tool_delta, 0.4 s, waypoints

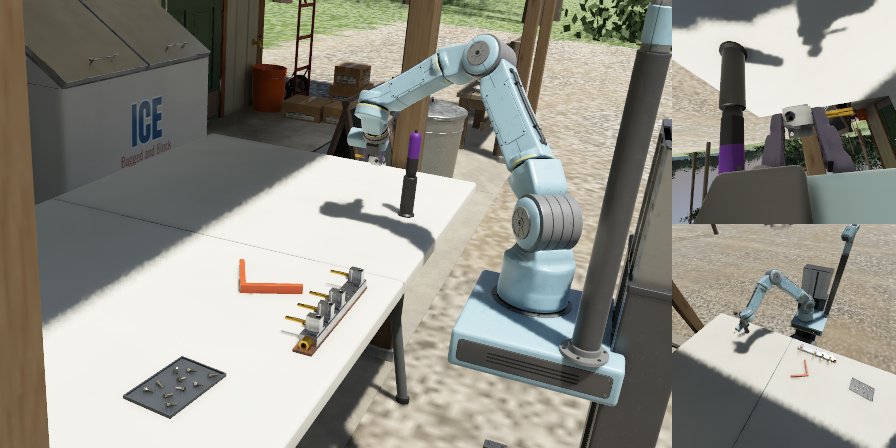R 165 559 1974, 18 83 53, -94 0 33, 28. Base. Camera 720, 3 36 93, 100 -9 0

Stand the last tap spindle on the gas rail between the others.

R500500500500500500472 B500626500
